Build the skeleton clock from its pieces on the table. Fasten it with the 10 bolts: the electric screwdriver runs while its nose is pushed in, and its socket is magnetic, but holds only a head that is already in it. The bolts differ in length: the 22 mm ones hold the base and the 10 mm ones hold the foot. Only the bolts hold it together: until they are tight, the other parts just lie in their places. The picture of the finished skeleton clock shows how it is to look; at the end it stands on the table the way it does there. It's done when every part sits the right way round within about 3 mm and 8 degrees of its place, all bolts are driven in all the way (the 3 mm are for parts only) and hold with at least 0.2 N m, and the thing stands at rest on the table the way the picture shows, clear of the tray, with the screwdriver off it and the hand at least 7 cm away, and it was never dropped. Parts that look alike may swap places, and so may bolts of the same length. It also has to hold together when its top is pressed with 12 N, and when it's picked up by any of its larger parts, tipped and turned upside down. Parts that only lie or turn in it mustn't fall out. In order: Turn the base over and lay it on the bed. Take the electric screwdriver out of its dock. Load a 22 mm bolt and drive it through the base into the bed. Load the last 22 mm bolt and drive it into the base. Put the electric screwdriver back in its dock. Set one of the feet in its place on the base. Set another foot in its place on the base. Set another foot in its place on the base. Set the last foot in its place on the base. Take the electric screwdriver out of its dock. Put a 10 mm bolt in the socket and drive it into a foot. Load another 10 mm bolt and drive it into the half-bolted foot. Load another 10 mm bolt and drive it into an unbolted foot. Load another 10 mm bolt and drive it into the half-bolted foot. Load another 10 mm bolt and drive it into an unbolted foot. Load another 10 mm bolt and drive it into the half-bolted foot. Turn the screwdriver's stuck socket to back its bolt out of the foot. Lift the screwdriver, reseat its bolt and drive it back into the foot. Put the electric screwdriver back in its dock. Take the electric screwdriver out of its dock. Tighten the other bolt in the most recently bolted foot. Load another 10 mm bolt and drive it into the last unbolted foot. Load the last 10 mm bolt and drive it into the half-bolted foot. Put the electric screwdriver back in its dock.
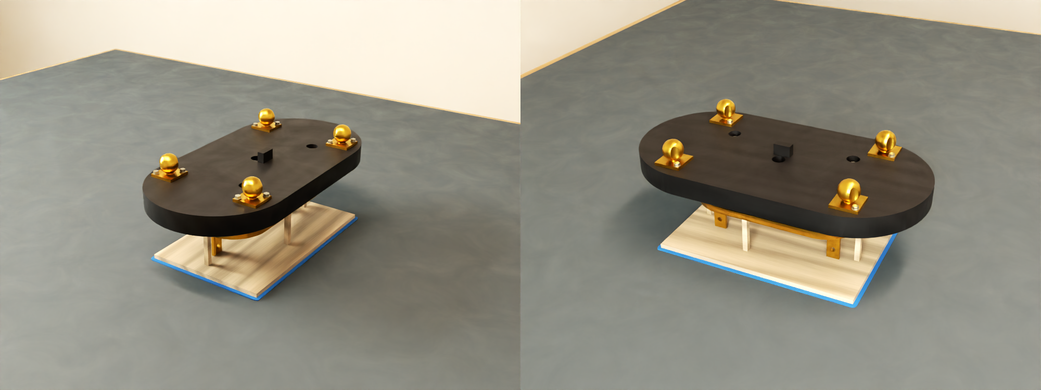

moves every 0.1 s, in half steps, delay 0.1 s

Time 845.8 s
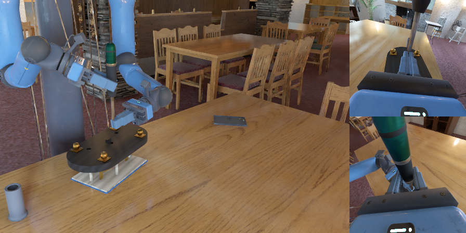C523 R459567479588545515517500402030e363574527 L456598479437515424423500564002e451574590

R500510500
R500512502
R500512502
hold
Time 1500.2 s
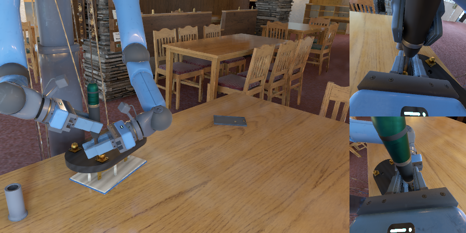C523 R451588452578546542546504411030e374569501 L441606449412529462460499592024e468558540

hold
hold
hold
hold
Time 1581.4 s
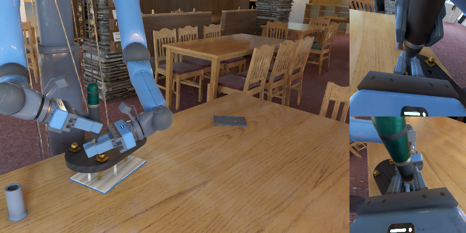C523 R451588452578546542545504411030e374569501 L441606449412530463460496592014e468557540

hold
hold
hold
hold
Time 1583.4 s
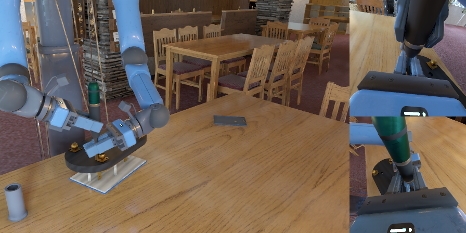C523 R451588453578548540545502410030e373570503 L442606449417528452450498586014e466562547

R503496495504498499500 L495502497504494499500
R497496496503500493500 L493502497503494495500
R494494501498500490500 L493502497499496494500
R495496505495500491500 L494500499495496497500
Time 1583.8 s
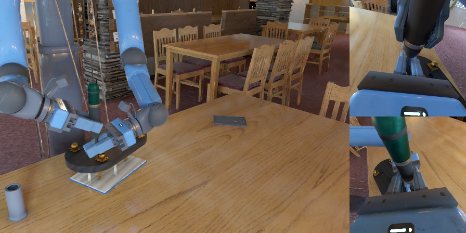C523 R451588452578547542545504411030e374569501 L442606448419530449446496584014e465564549

R499496508491500497500 L496498499494494501500
R505498507492500501500 L498498498496494503500
R509498505497500507500 L500498498499496504500
R508498501501498506500 L499498496503496504500
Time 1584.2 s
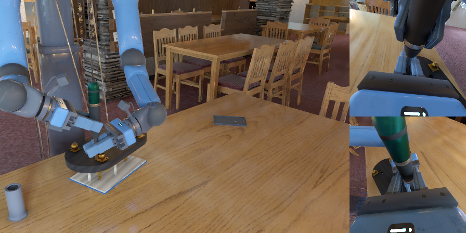C523 R451588453578548540545502411030e373570503 L442606448421528446443498582014e464565552

R501498496504498499500 L497500496504494499500
R495496497505500493500 L495500497503494495500
R492498501498500490500 L496500499499494494500
R493498507495500491500 L498500500495494497500
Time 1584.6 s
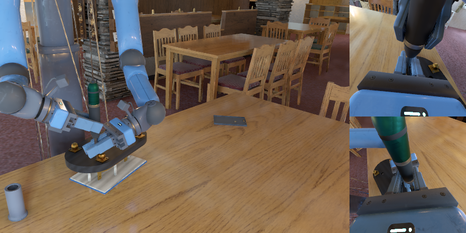C523 R451588452578547542545504411030e374569501 L442606448423531443440496580014e463566553

R500498510491500497500 L498500500494496501500
R505498509492500503500 L500498500497496505500
R507498505499498506500 L502500498501494506500
R506498499503498506500 L500500498503494504500
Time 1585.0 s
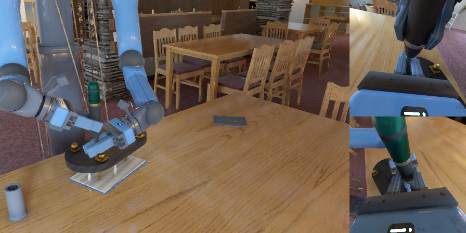C523 R451588453578549540545501410030e373570503 L442606448425528440437498577014e462567555

R499498496504498499500 L497502496504494499500
R493498497503500493500 L498502498503496495500
R492498501498500490500 L498502498499496496500
R493498505495500493500 L498500500495494497500
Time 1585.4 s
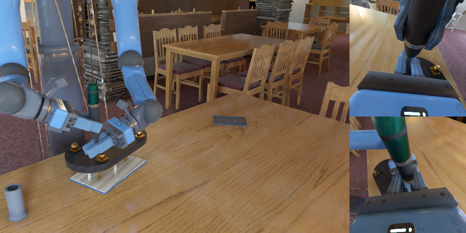C523 R451588453578546541545503411030e374570501 L442606447428530438434497575014e461567557

R499498508492500499500 L500500500496494501500
R503500508492500503500 L500500500497496505500
R507500503497498507500 L500498500501494506500
R504500499503498506500 L500500498505494503500
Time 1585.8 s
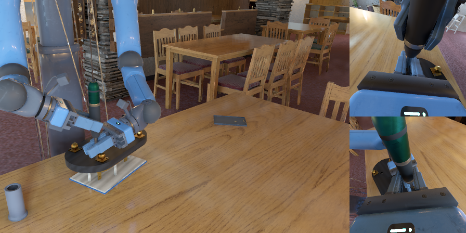C523 R451588453578548540545501411030e373570503 L443606447430528434431498572014e460568559

R499498496506500499500 L500500498504496499500
R495498497503500493500 L498500498503496495500
R492498501499500492500 L498500500499494496500
R495498505495500493500 L500500500495494497500
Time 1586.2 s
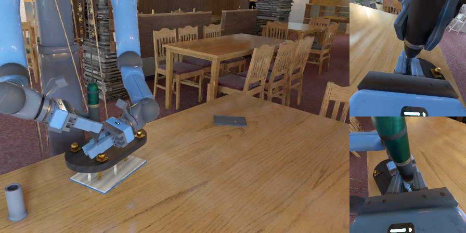C523 R451588452578546542545503411030e374570501 L443606447433531432428497569014e460569560

R499498508491500497500 L500498502496494501500
R505498507492500503500 L500498500497494505500
R509498503497498507500 L502498500501494506500
R506498501503498506500 L500500498503496504500
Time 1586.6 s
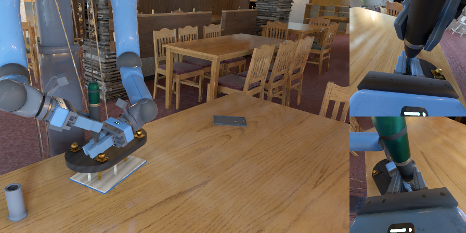C523 R451588453578549540545502411030e373570503 L443606447436528428425497566014e459570563

R500498498504500499500 L500500498504496499500
R493498497503500493500 L498500498503494495500
R490498502500500490500 L498500498499494496500
R493498505495500493500 L498500500496494499500
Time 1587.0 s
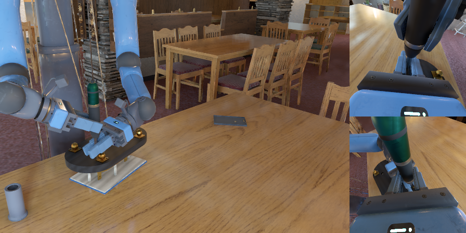C523 R451588453578546542545503411030e374570501 L443606446439531427423497563014e458570563

R499500508492500499500 L500498500496494501500
R505500505494498503500 L502498500497494505500
R507502503497498507500 L502500500501496506500
R506502499501500506500 L502500498503496504500
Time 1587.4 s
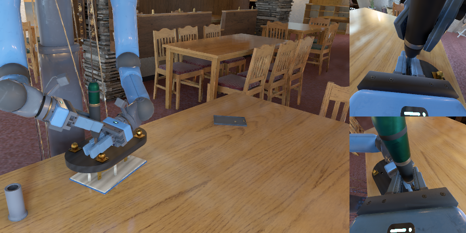C523 R451588453578549540545502411030e373570503 L444606446441528424420497560014e457571565

R499502496504500499500 L501502496504494499500
R495500495505500493500 L499502496504494497500
R492500499499500492500 L500500498499494496500
R495500505495500493500 L500500498497494496500
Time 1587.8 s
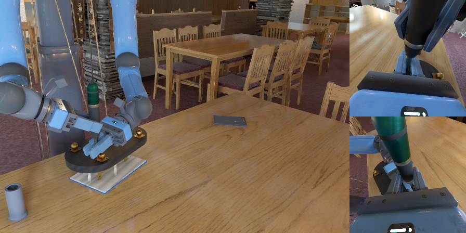C523 R451588452578546542545504411030e374569501 L444606446445530422418497557014e457571566

R499502508491500497500 L502498500496494501500
R505502507492498503500 L504498499497494505500
R509500503497498507500 L504498499501494506500
R506500499501500506500 L502500498503496506500
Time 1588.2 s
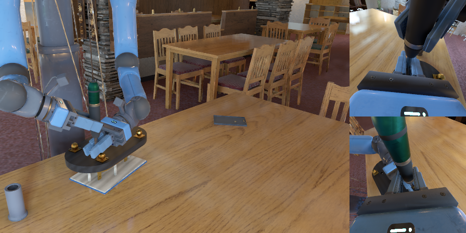C523 R451588453578548540545502411030e373570503 L444606446448528419416497554014e456572568

R499500496504500499500 L500500498504496499500
R493500497503500493500 L500500498503494495500
R492500501498500490500 L498500498499494496500
R493500505495500493500 L500500500498494498500
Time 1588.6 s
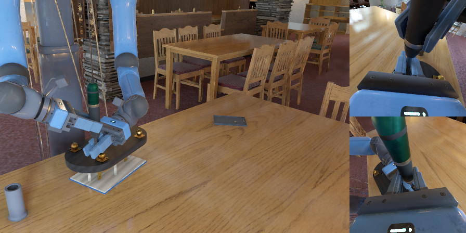C523 R451588453578546541545503411030e374570501 L444606445451530418414497550014e456572569

R499500508491500497500 L502500500496494501500
R505500507492498503500 L502500500497494505500
R507500503497498507500 L502500498501496506500
R506500497503500506500 L502502498505496505500
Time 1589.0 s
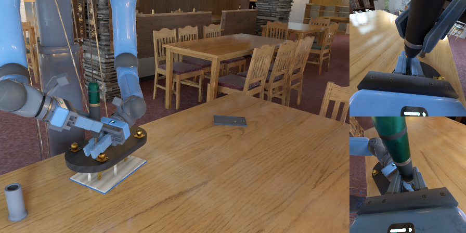C523 R451588453578549540545501411030e373570503 L445606446455527415412497547014e455572571

R499500494504500499500 L502502498506496501500
R495498495503500495500 L500504498504494497500
R494498499501500494500 L500502498500494498500
L502502500498496498500
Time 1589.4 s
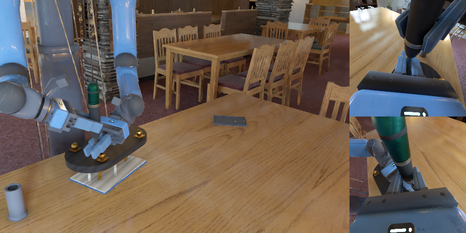C523 R451588452578547541545504411030e374569501 L445606445458530414410496543014e454572571

L502502500500498502500
R500498500500500500500
hold
hold
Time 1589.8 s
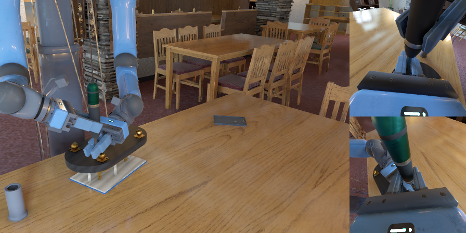C523 R451588452578547541545504411030e374570501 L445606445459530414409496542014e454572572

L502502500
hold
hold
hold
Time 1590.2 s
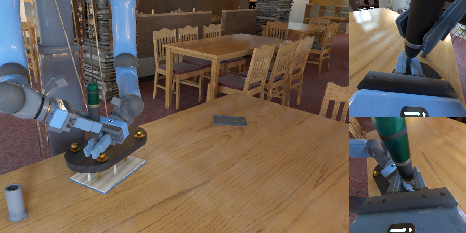C523 R451588452578547541545504411030e374570501 L445606445459530414409496542014e454572572

L502502500500500502514
L502502500500500502505
hold
hold
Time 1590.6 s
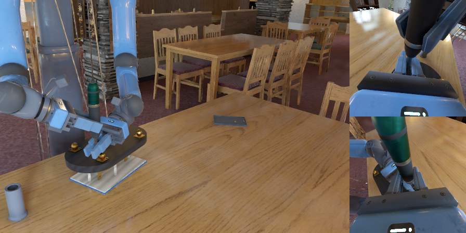C523 R451588453578547541545504411030e374570501 L445606445459529414409496542014e454572572

hold
hold
hold
hold
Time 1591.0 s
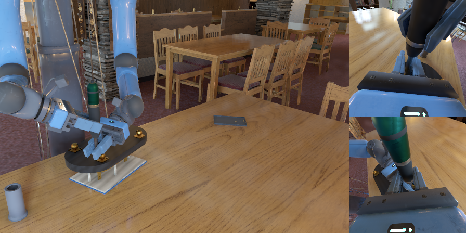C523 R451588452578547541545504411030e374570501 L445606445459529414409495542019e454572572

hold
L496500503502510500500
L493500505502524500500
L491498505500532500500
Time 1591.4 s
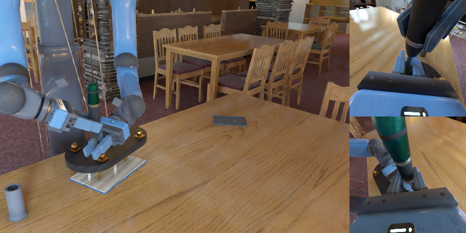C523 R451588452578547541545504411030e374570501 L445607445454530416412495547019e455572571

L491498505498532500500
L493498507500532500500
L493498507500532500500
L493498507500532500500
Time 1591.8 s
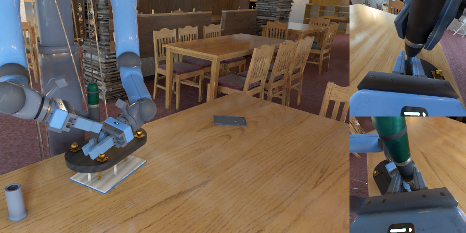C523 R451588452578547541545504411030e374570501 L443606446435530430426496567019e458570563

L495500507500532500500
L495500507500534500500
L495500507500534498500
L495498507502532498500
